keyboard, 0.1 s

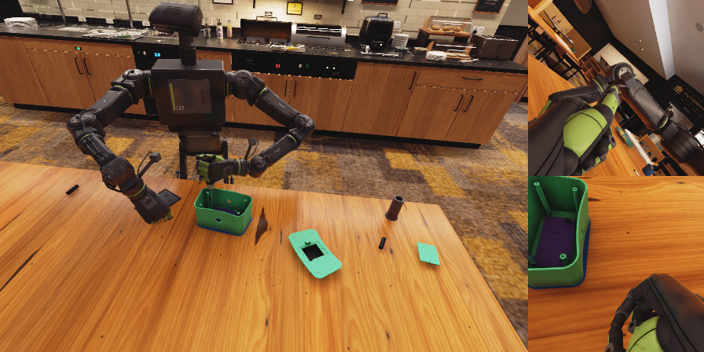R -303 654 663, -9 86 51, 75 39 -53, 0, tips 18 40 106, 19 50 107, 6 43 70, -10 41 62, -21 39 56. L -214 526 797, -94 -8 33, 31 15 94, 0, tips 54 -100 78, 22 -41 76, 5 -36 73, -11 -33 72, -28 -43 77. Base. Camera 748, 3 59 80, 100 -5 0

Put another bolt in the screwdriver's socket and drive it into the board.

L> d1 f1 w1
